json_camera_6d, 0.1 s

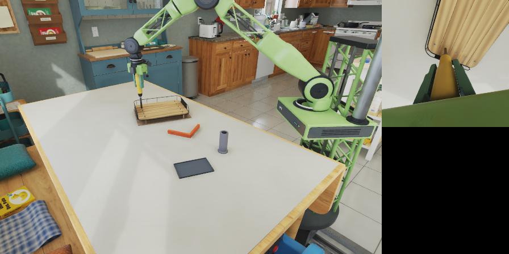R -306 -237 1378, 1 88 48, 83 26 -50, 34. Base. Camera 600, -1 -89 -47
{"arm": {"position": [-0.306, -0.237, 1.378], "rotation": [0.561, -0.397, 0.726, 0.828, 0.262, -0.496], "gripper": 0.034}, "base": [0.000, 0.000, 0.000]}

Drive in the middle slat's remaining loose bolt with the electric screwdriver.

{"arm": {"position": [-0.306, -0.232, 1.380], "rotation": [0.561, -0.396, 0.727, 0.827, 0.265, -0.495], "gripper": 0.000}, "base": [0.000, 0.000, 0.000]}
